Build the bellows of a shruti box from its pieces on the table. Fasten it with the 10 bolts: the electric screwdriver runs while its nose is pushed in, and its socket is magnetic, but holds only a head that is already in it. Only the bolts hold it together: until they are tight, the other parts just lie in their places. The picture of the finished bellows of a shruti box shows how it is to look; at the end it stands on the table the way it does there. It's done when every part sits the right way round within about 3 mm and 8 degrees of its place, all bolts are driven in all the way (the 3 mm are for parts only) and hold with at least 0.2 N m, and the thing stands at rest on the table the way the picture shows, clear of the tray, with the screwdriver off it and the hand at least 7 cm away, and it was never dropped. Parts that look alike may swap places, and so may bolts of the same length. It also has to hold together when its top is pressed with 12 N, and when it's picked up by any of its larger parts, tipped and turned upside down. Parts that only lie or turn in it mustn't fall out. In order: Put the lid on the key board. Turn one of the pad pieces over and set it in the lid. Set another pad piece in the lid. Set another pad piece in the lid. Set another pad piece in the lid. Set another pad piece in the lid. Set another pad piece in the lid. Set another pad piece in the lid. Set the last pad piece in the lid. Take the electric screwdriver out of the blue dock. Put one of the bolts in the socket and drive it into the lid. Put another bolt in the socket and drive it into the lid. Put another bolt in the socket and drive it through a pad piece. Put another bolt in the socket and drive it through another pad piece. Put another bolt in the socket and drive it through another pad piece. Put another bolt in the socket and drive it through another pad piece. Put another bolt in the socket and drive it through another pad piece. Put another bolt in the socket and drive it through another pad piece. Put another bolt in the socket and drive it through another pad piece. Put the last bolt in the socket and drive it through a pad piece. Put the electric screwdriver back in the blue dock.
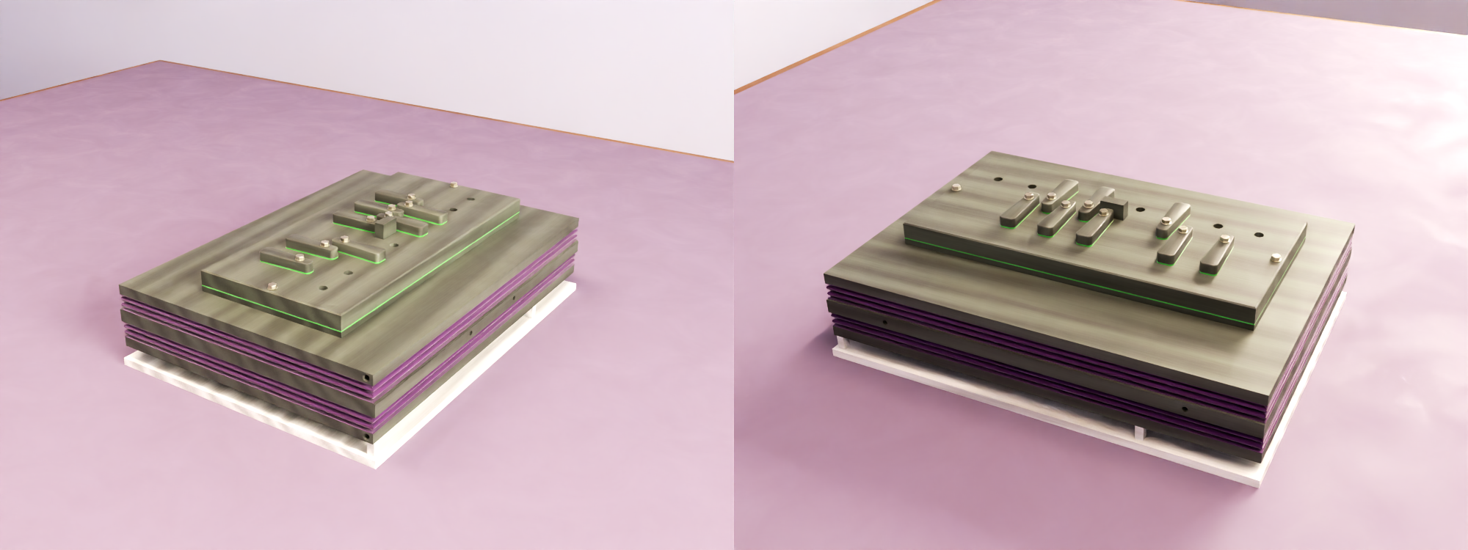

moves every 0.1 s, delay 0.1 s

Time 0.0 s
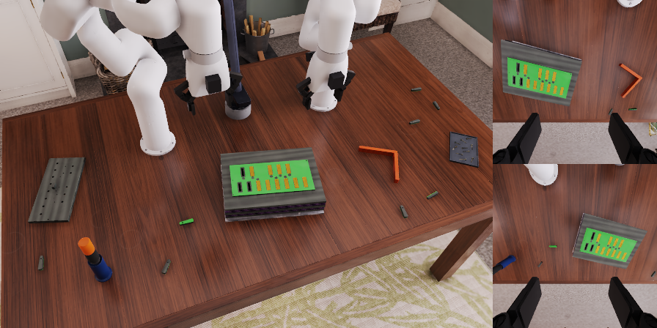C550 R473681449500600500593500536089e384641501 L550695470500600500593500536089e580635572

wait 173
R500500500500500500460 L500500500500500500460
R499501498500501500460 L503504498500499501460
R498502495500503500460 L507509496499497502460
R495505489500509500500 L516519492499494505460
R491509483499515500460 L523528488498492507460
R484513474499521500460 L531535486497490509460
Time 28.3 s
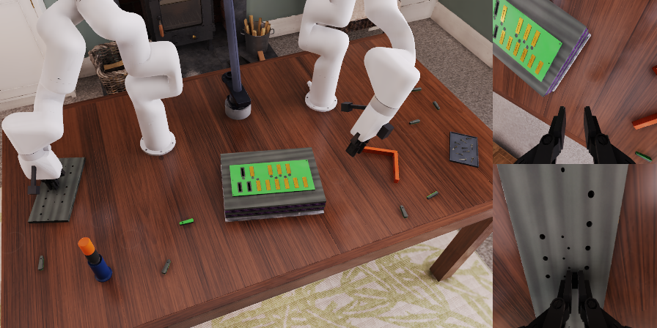C550 R340768449500600500400500494007e409637480 L579731458471595489571529564026e579634563

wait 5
Re491497513
hold
hold
hold
hold
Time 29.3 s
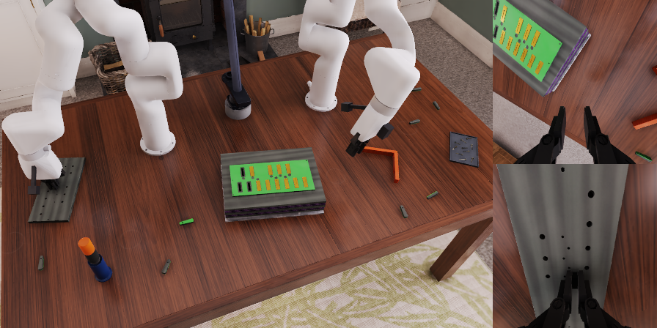C550 R340768449500600500400500494007e407636483 L579731458471595489571529564026e579634563

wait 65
R500499500
R500498500
R500492498
R500483497
R501472493499499500500
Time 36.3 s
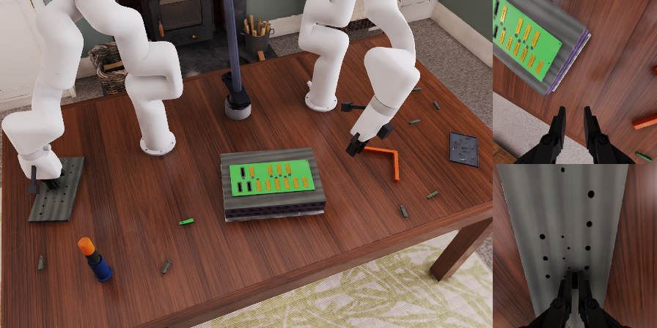C550 R340768449500600500400500494007e407636485 L579731458471595489571529564026e579634563

R504463488499497500500
R508457481499495500500
R513452476499494500500
R517451471498493499500
R519454468498493499500
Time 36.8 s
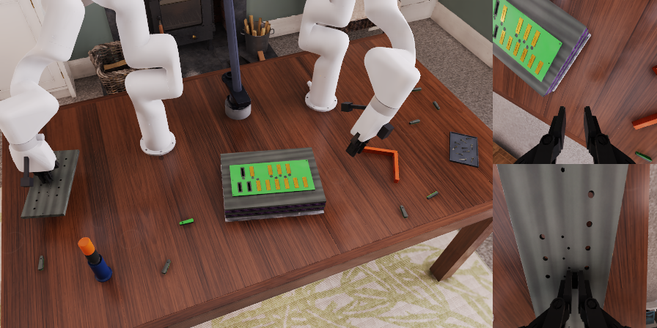C550 R342751443499600499401499489007e403635512 L579731458471595489571529564026e579634563

R522458466498492499500
R525459466498491500500
R526461468498491500500
R529462466497490499500
R530464466498490499500
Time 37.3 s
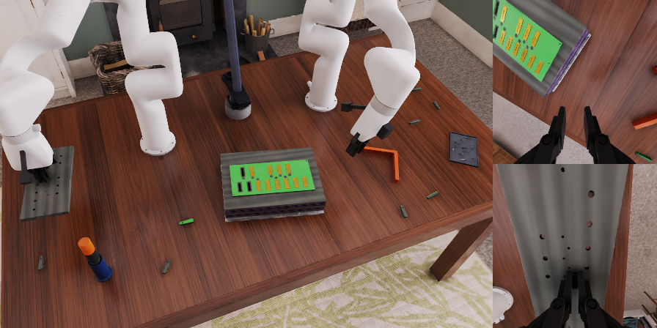C550 R354727426500600494403498475007e403637520 L579731458471595489571529564026e579634563

R530466469498490500500
R532467470497490500500
R535470471497490500500
R538472472498490500500
R543471472498489500500
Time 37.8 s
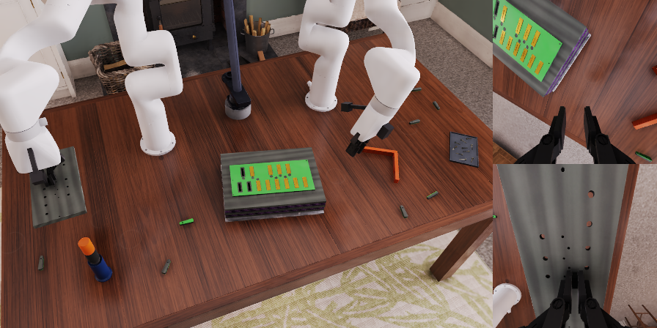C550 R369711411501600490409497460007e402636517 L579731458471595489571529564026e579634563

R543472475498489500500
R545471477497489500500
R546475480498490501500
R547478482498489501500
R550481485498488500500
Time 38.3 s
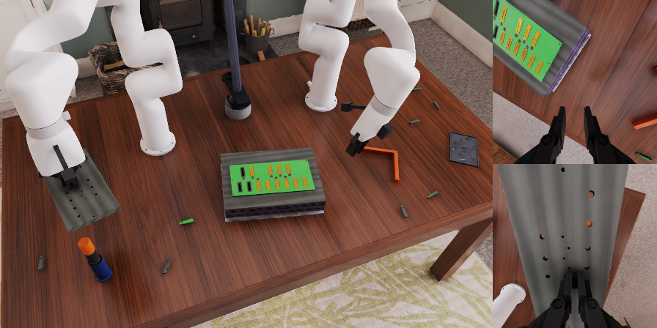C550 R391697398502599486418494443007e403635512 L579731458471595489571529564026e579634563

R547482487498489500500
R550484489499489501500
R552487492499488501500
R554489494498488501500
R553494498499489501500
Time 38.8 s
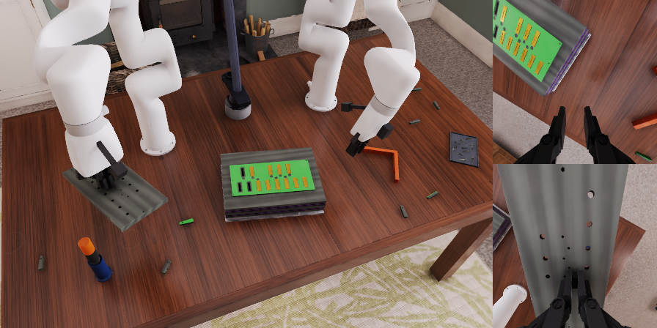C550 R417688392504599485431491428007e406634507 L579731458471595489571529564026e579634563

R556497503500488501500
R556499508500488501500
R554501512500488501500
R553504515500488501500
R553507517500488501500
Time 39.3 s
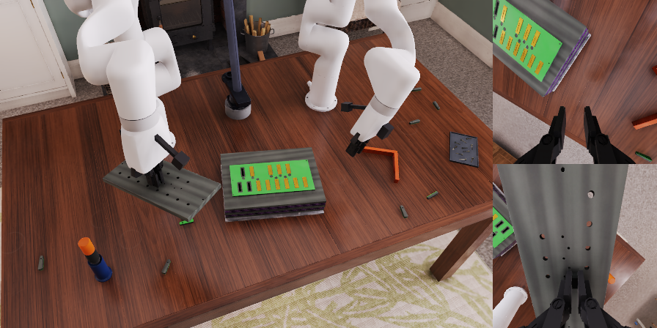C550 R448686394505599484450489414007e409634504 L579731458471595489571529564026e579634563

R550509517501489501500
R549512519501489501500
R549515523502489501500
R545517525501490502500
R544523525502490502500
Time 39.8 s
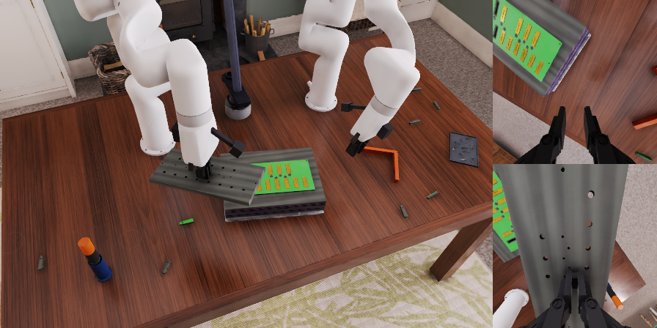C550 R472691403505599487468489406007e413633502 L579731458471595489571529564026e579634563

R541527526502489502500
R537529528503490501500
R534530531502490501500
R532532532502491501500
R531534533503491501500
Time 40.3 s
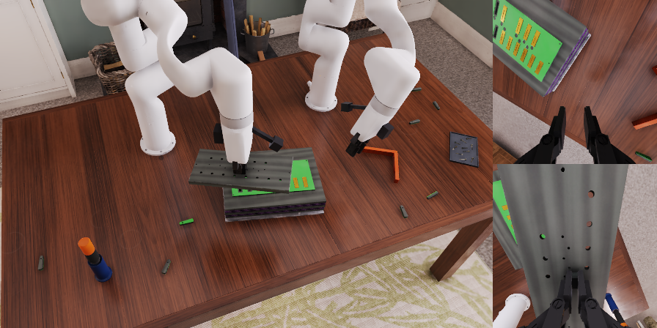C550 R495705419504600492487492401007e417633500 L579731458471595489571529564026e579634563

R530535533503492501500
R529537534503492501500
R525538533502492502500
R520539531502493501500
R517540528502494501500
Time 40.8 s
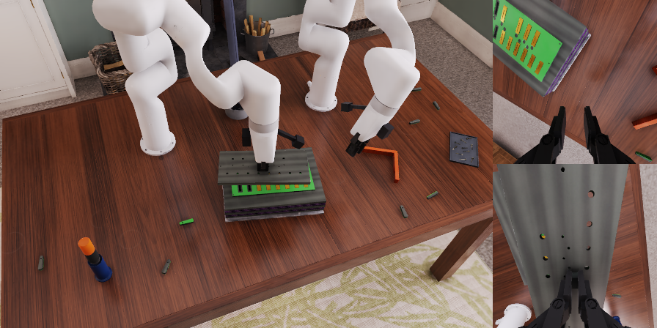C550 R509722434502600497501497400007e424634496 L579731458471595489571529564026e579634563

R513541523502495501500
R510539517502496501500
R506530509501497500500
R503522503
R501514501
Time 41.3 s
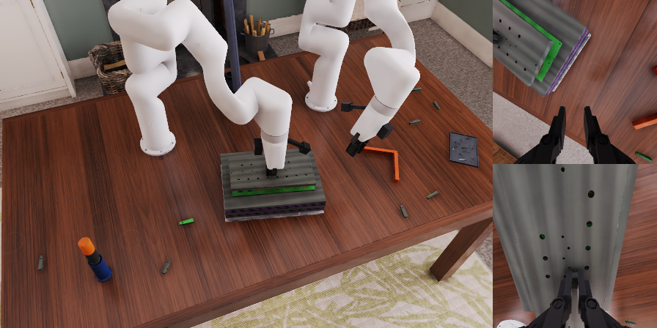C550 R516744447499600500511500401007e433636492 L579731458471595489571529564026e579634563

R501507501
R501502501
hold
hold
hold
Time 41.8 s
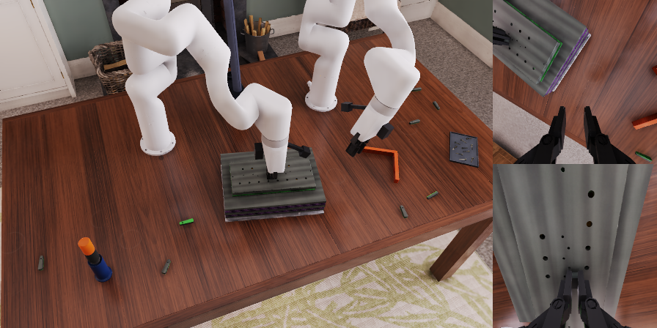C550 R517748448500600500511500401007e434636491 L579731458471595489571529564026e579634563

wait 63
R500500500
R500501501
R500502502
R500502501
R500502500
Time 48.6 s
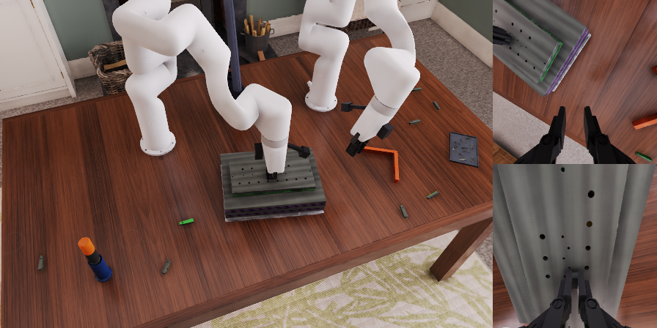C550 R516749448500600500511500401007e435637491 L579731458471595489571529564026e579634563

R500502500
R500502500
R500502500
R500502500
R500502500
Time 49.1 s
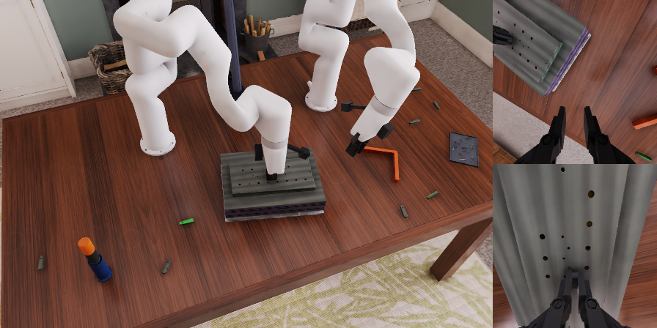C550 R517750448500600500511500401007e435637491 L579731458471595489571529564026e579634563

hold
R500499500
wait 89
R500500500500500500516
hold
hold
R500500500
hold
hold
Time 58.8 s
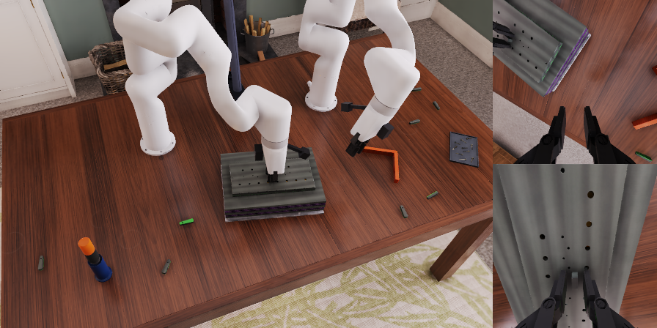C550 R517750448500600500511500401023e435637491 L579731458471595489571529564026e579634563

hold
R500498500
R499495500
R498488499
R493483497500499500505
R484479492
R474479488500498500500
